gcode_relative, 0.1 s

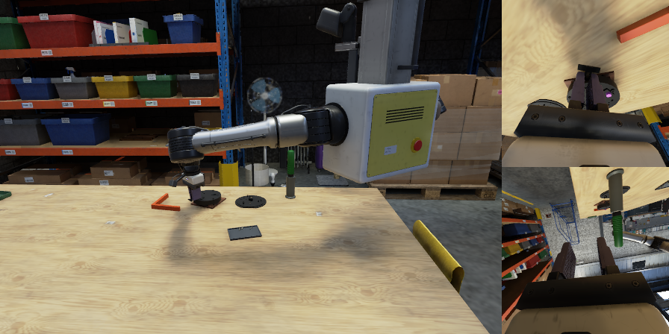R 433 -170 166, 38 82 -43, -91 42 0, 38. L 509 466 65, 2 -6 -100, 98 22 1, 8. Base. Camera -702 802 583, 85 -42 -31, -45 -89 -3

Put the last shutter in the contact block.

T2 G91 G1 X5.8 Y-5.6 Z1.6 A0.2 B0.0 C-7.5 S5.6
